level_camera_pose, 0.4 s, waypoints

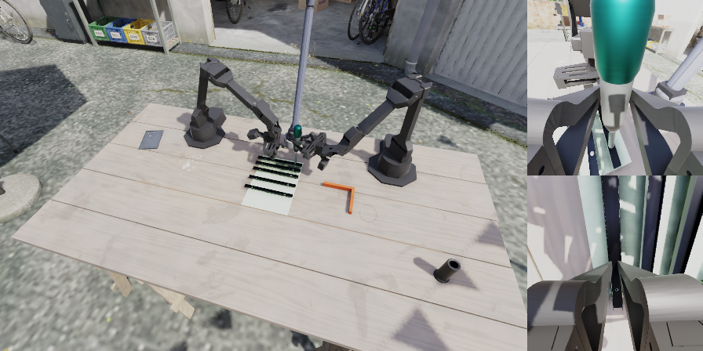R 16 891 944, 0 100 0, -29 0 -96, 7. L 118 769 913, -76 26 60, 62 0 78, 29. Camera 1683, -2 73 68, 100 3 0
R504723486500600500471500404007 L529692478424526560562500578029

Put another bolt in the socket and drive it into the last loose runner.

L529693478424526560562500578019
